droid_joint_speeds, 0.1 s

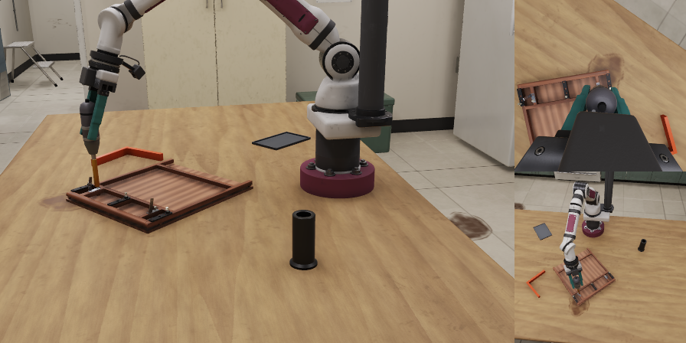R joints 7 41 79 2 51 -57, 547 -23 914, 31 14 -94, 45 -89 1, 35. Camera 360 1285 1254, -13 -94 -33, -99 14 -2

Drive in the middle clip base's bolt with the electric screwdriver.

[0.07, 0.04, -0.05, 0.12, 0.12, -0.55, 0.99]
